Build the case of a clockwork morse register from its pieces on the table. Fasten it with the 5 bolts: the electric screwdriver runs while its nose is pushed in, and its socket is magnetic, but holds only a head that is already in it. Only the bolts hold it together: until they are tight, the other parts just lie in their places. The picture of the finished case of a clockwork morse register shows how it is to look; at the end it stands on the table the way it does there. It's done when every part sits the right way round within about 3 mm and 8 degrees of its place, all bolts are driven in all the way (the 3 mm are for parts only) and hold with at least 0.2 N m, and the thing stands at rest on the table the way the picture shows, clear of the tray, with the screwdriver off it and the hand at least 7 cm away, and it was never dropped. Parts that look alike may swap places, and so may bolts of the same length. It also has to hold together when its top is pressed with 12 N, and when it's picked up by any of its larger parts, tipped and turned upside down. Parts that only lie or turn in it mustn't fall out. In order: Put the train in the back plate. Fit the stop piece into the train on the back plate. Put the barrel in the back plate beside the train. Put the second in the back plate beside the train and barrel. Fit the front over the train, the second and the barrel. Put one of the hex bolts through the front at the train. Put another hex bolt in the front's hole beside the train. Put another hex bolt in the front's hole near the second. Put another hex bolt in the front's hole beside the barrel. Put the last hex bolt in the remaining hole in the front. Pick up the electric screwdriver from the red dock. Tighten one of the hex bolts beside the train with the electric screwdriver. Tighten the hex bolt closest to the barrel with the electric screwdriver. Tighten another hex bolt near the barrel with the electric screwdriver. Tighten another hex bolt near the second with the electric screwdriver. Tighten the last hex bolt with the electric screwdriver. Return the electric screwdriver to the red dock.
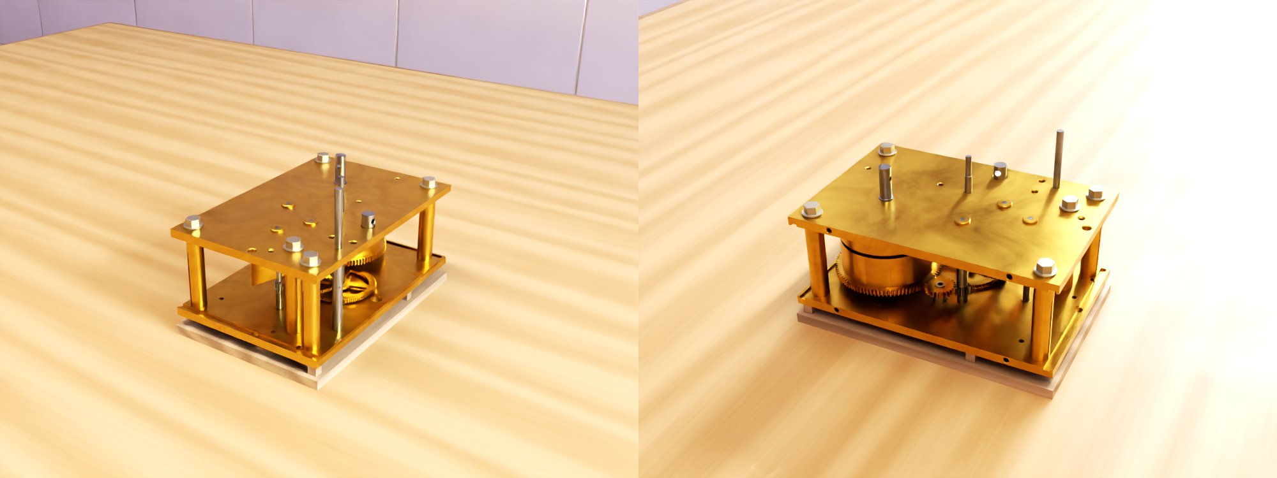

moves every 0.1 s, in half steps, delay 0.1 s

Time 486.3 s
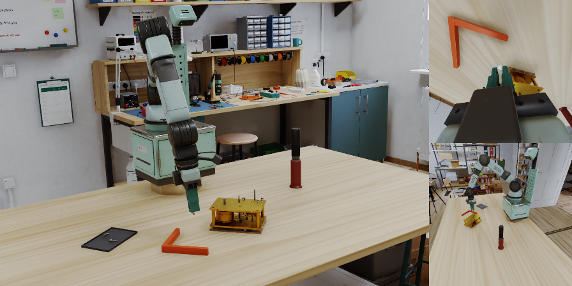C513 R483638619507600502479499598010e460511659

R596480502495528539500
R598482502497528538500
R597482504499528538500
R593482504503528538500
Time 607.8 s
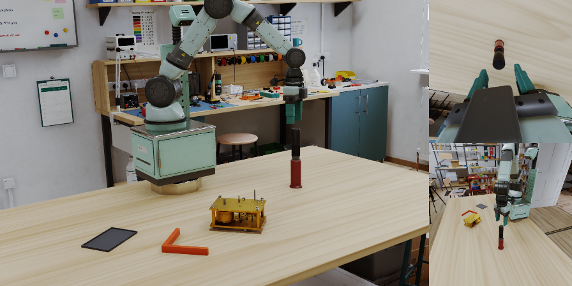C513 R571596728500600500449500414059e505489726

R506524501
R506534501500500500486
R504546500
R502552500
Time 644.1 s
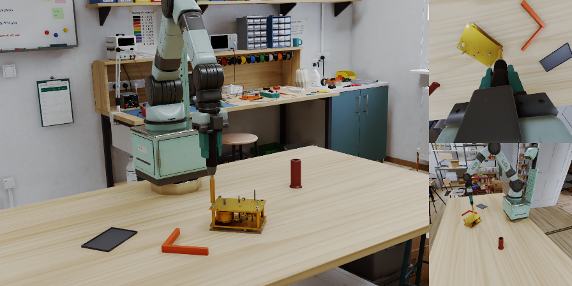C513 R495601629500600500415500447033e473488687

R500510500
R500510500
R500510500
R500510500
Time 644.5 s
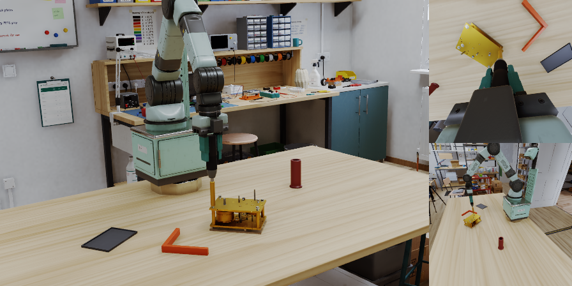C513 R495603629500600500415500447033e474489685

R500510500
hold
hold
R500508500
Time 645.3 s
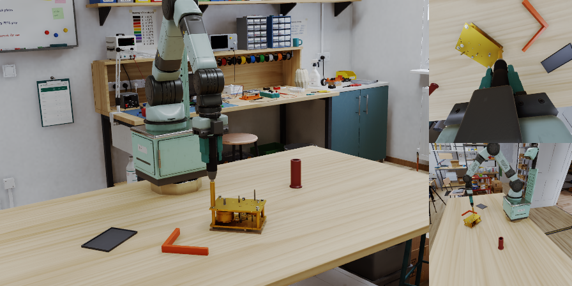C513 R495604629500600501415500447033e474489685

R500508500
R500510500
hold
hold
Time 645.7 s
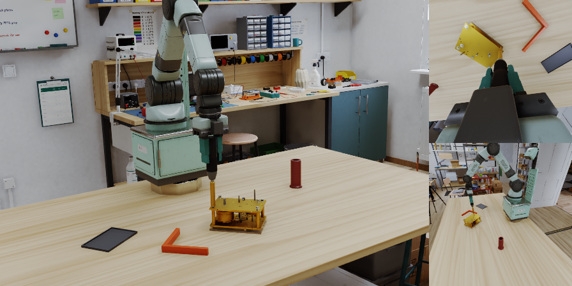C513 R495604629499600501415500447033e474489684

hold
hold
hold
R500510500
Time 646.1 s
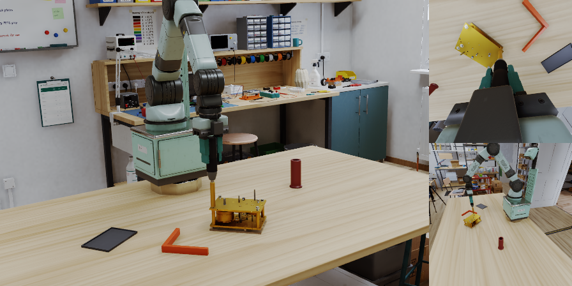C513 R495604629499600501416500447033e474489684

hold
hold
hold
hold
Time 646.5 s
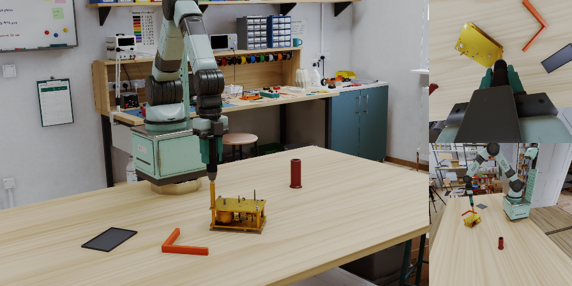C513 R495605629499600501416500447033e474490684

hold
hold
R500510500
hold
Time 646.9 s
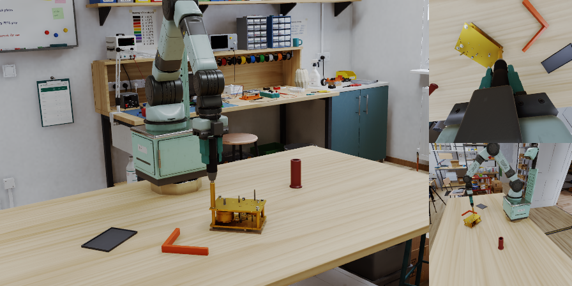C513 R495605629499600501416500447033e474490684

hold
hold
hold
hold
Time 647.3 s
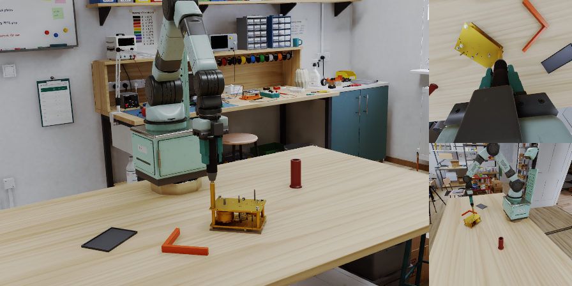C513 R495605629499600501416500447033e474490684

R500510500
hold
hold
hold
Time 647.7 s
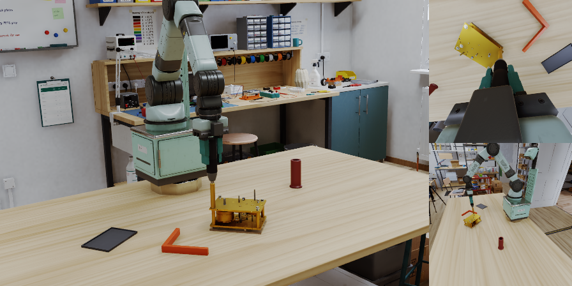C513 R495605629499600501416500447033e474490684

hold
hold
R500510500
hold
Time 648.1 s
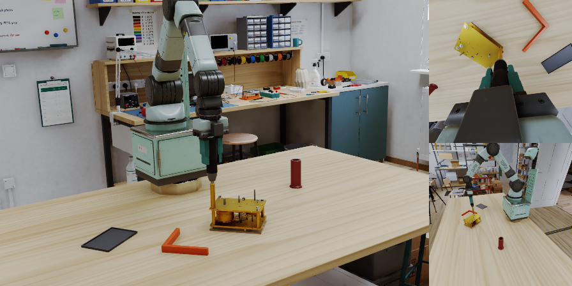C513 R495605629499600500416500446033e474490684

hold
hold
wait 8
R500508500
R500500500
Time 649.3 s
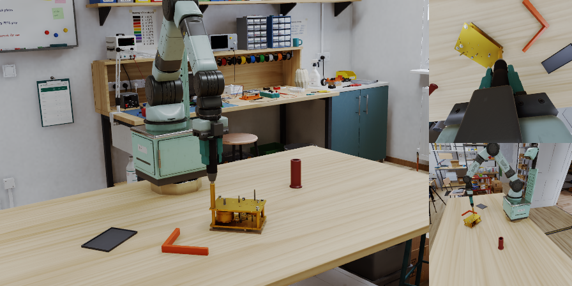C513 R495605629499600501416500447033e474490684

R500490500
R500474504
R503458510
R511464537
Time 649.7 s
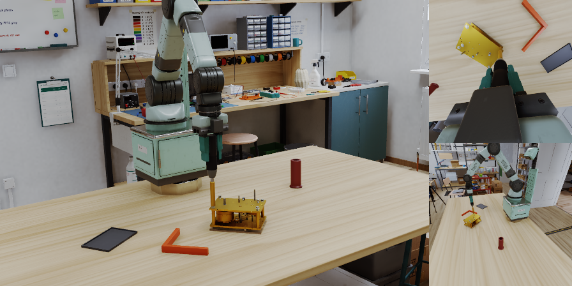C513 R495602630500600500415500447033e474489685

R518486569
R521496581
R520498577
R515502555
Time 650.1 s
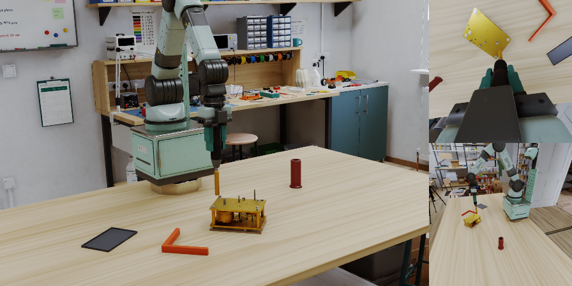C513 R499599644500600500415500447033e473483695

R506508530
R503506512
R502502504
hold
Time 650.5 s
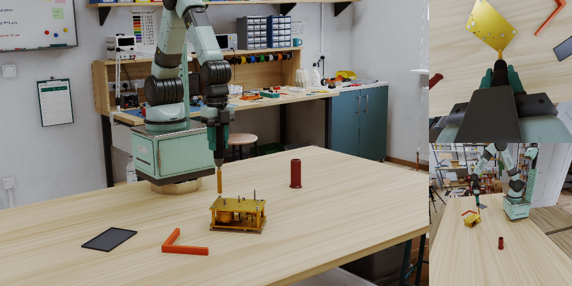C513 R500600650500600500415500447033e474481698

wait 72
R500500500
R498504498
R498508498
R500510500
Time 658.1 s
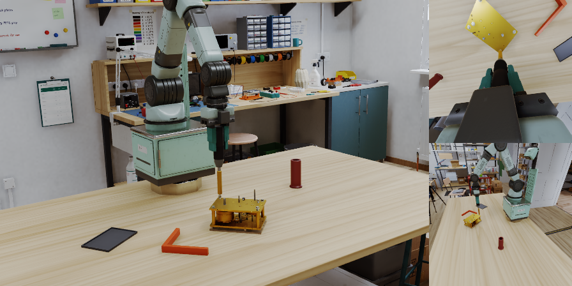C513 R500601650500600500415500447033e474482698

R500510502
R500510500
R500510500
R500510500
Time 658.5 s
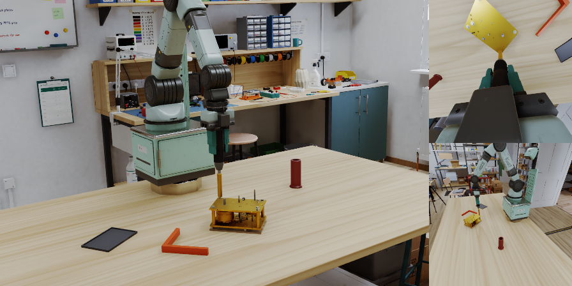C513 R500603650500600501415500447033e475483697

hold
R500506500
R500506500
R500508500
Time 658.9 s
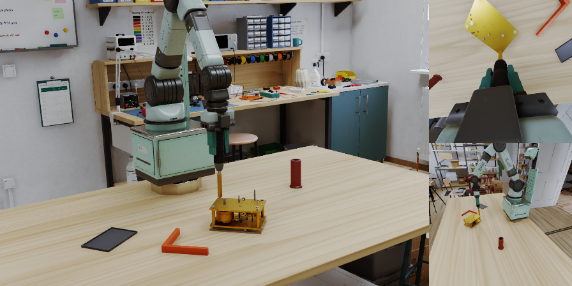C513 R500604650500600500415500447033e475483696

hold
R498508500
hold
R500508500
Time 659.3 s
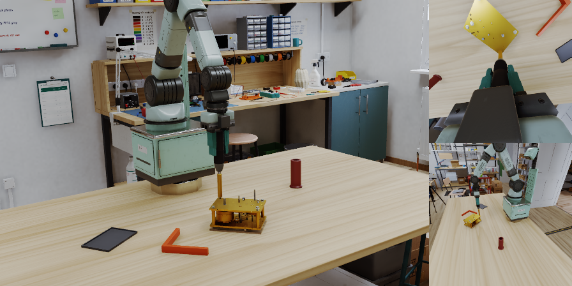C513 R500604650500600501416500446033e475483696

R500508500
hold
hold
R500508500
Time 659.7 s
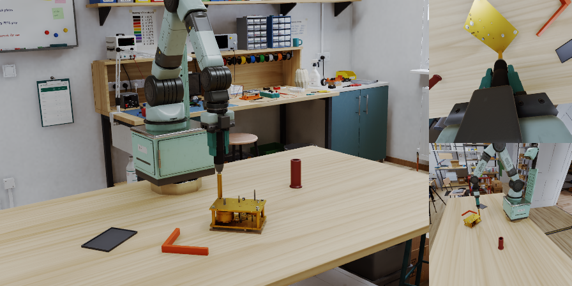C513 R500604650500600501416500447033e475483696

hold
R500508500
hold
R498508500
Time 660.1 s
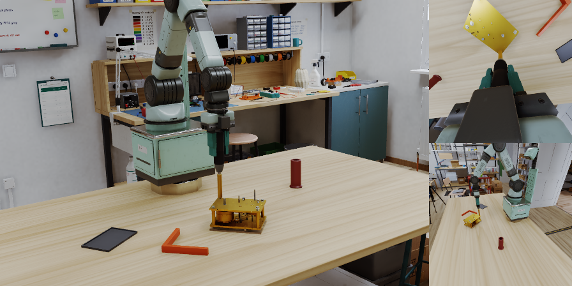C513 R500604650500600501415500447033e475483695

hold
R500508500
R500508500
hold
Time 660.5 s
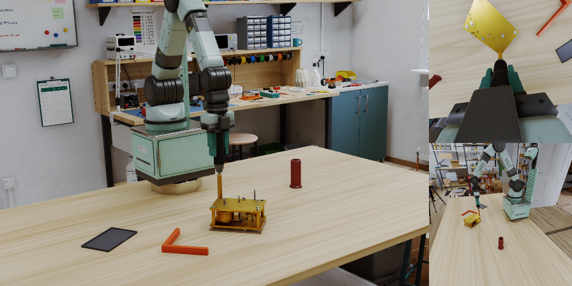C513 R500605650500600501416500447033e475483695

R498510500
hold
hold
R500508500
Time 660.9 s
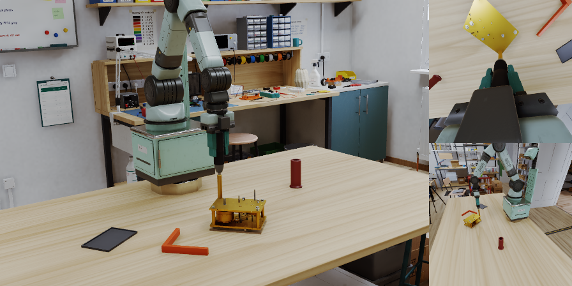C513 R500605650500600501416500446033e475483695

hold
hold
R498508500
hold
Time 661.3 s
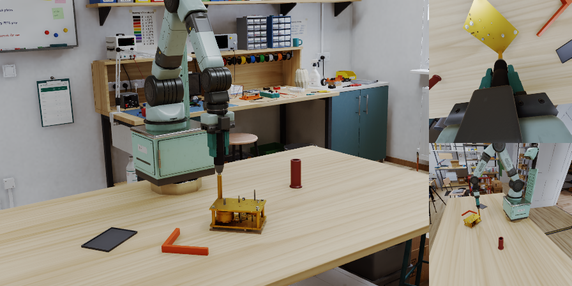C513 R500605650500600501416500446033e475484695

R500508500
R500508500
hold
R498510500
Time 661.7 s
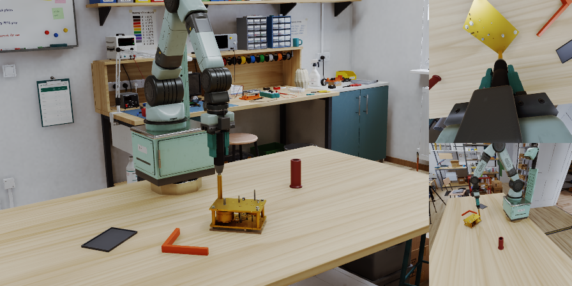C513 R500605650500600501416500446033e475484695

hold
R500508500
hold
R500508500
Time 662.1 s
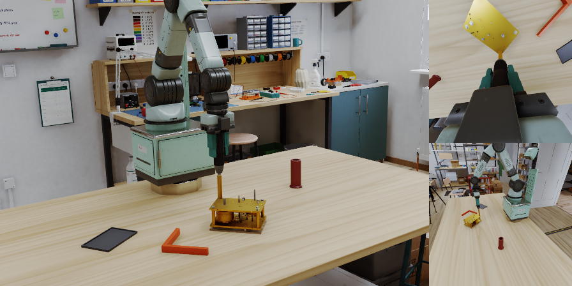C513 R500605650500600501416500446033e475484695

hold
hold
R500510500
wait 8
R498502500
R498492500
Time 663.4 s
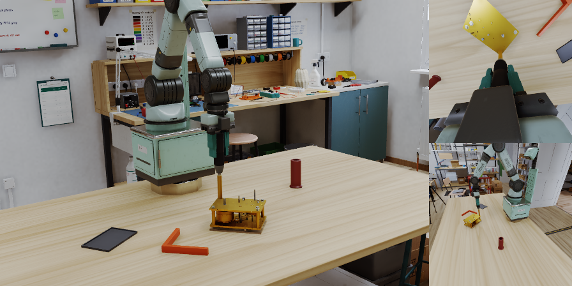C513 R500605650500600501416500446033e476484695

R500478500
R502466498
R517458483
R533464465
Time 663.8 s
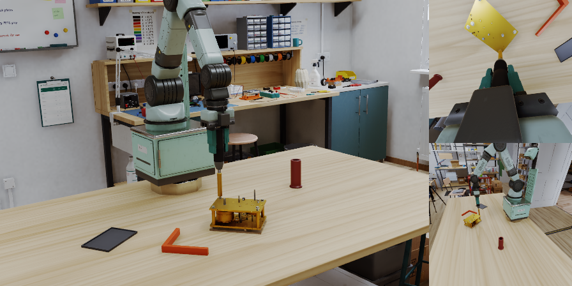C513 R500601649500600500415500447033e474482698

R546478452
R553492443
R557498439
R559498439
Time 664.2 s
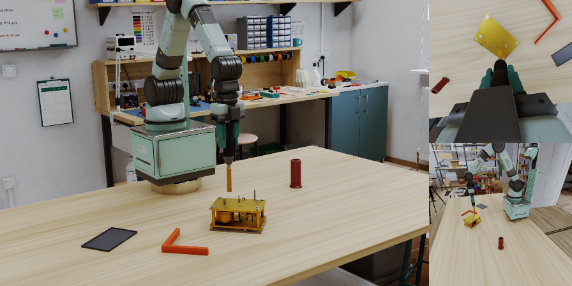C513 R509596640499600500415500447033e478485694

R561498439
R557500441
R550504446
R539508457
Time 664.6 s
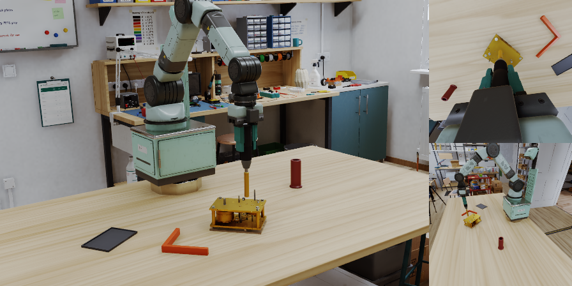C513 R522596627499600500415500447033e485494685

R522512476
R509516491
R502512498
hold
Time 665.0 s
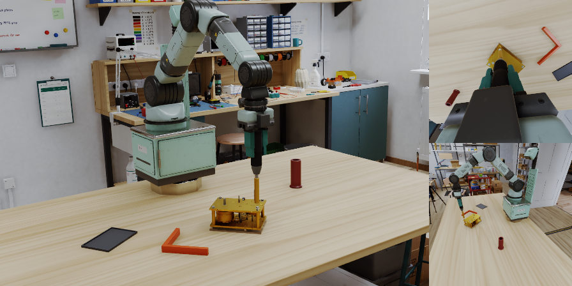C513 R527599621500600500415500447033e489499680

hold
hold
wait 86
R500502500
R500508500
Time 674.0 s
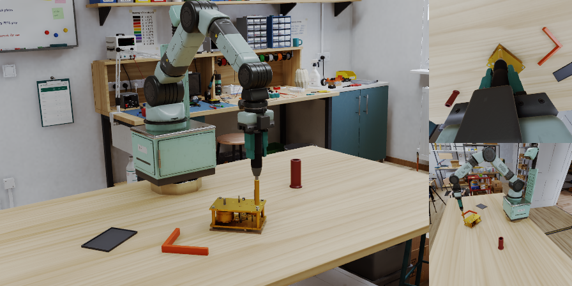C513 R527600620500600500415500447033e489500680

R500512502
R500512500
R500510500
R500512500
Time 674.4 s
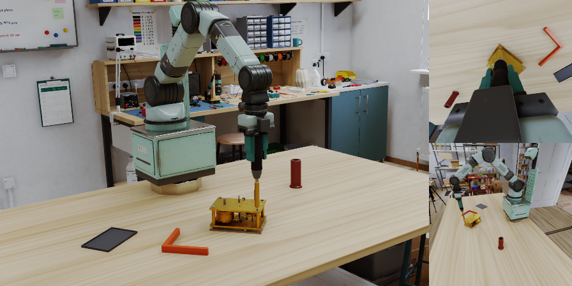C513 R527602621500600500415500447033e490500679

hold
R500506500
R500506500
R500508500
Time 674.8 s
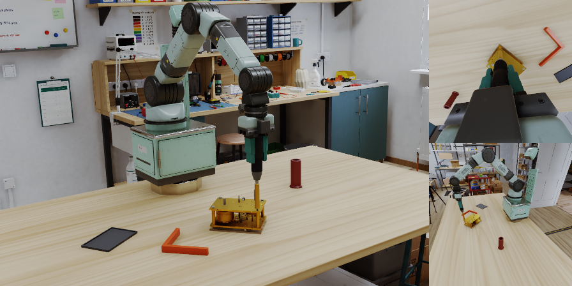C513 R528603621500600500415500447033e490501678

R500510500
hold
R500508500
R500510500
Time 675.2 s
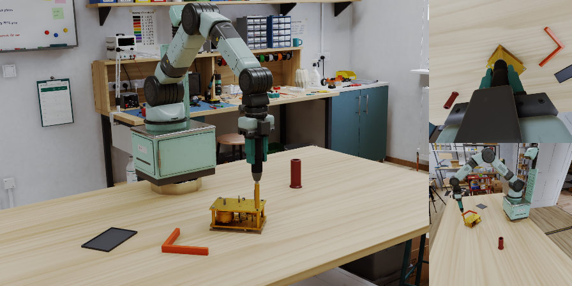C513 R528604620499600500415500447033e490501678

hold
hold
R500510502
hold
